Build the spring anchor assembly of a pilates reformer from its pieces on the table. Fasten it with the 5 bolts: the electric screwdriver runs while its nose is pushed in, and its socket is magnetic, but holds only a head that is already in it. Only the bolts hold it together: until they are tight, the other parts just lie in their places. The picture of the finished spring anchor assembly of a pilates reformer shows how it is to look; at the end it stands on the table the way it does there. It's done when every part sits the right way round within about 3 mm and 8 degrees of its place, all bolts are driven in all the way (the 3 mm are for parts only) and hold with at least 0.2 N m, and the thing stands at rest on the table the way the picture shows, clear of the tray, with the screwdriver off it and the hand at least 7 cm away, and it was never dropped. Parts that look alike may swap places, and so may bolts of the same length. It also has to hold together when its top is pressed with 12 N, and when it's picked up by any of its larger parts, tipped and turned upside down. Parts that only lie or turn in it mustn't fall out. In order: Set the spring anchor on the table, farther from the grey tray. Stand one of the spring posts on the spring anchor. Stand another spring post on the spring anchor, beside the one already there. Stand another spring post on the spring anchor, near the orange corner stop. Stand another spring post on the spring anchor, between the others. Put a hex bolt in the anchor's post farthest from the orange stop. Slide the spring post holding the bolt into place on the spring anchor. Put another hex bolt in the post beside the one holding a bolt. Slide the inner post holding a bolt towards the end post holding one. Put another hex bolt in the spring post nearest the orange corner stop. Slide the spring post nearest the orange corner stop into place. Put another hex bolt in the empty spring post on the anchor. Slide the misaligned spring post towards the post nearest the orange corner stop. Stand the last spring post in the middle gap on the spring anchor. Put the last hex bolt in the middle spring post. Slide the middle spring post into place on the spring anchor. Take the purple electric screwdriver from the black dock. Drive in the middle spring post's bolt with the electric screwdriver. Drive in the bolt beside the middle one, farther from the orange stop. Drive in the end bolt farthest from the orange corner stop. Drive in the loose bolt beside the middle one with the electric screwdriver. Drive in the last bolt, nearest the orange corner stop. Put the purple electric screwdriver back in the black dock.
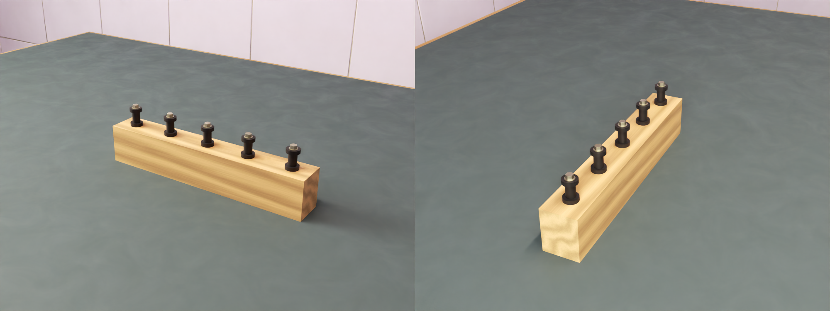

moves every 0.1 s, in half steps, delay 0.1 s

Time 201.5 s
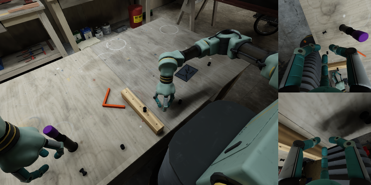C552 R523653344498594465585483450028t500478647i519511647m481511646e591589385 L430602270501600500419501559027t500522646i519490646m481490646e434558202

hold
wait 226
R504498502500504500500
R504496510502512498500
R505492524504528498500
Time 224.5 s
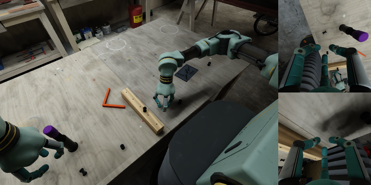C552 R523653344498594465584483449028t500478647i519511647m481511646e592589385 L430602270501600500419501559027t500522646i519490646m481490646e434558202

R505486542506550498500
R508482560508570498500
R513480576506588498500
R515480584504596500500
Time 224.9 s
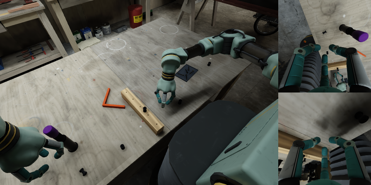C552 R524652351491595470568484429028t500478647i519511647m481511646e596589385 L430602270501600500419501559027t500522646i519490646m481490646e434558202

R515478586500602502500
R513482584498598504500
R511496574496588506500
R510512558496568506500
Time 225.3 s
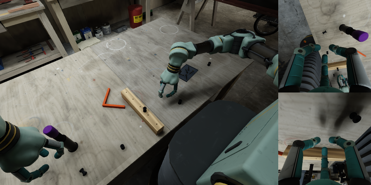C552 R525649364477595479524484404028t500478647i519511647m481511646e608590386 L430602270501600500419501559027t500522646i519490646m481490646e434558202

R507524538496546504500
R505526522498526502500
hold
hold
